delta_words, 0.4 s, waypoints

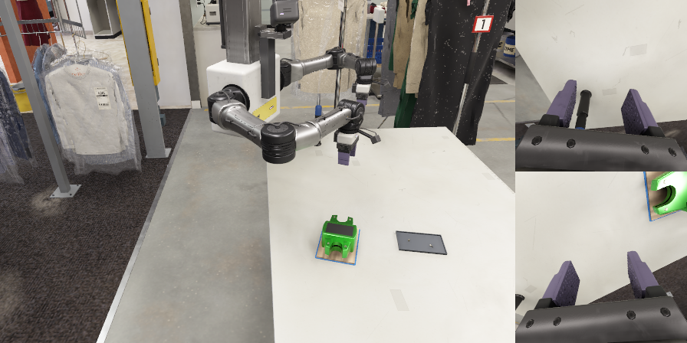R 301 667 1231, 2 100 -2, -47 -1 -88, 66. L 454 639 1674, 0 100 0, -33 0 -94, 62. Base. Camera 878, -1 50 86, 100 3 0

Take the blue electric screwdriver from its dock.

R right 31 up 62 away 145 tipaway 1 cw 7 tipleft 1 L right 0 B500500500
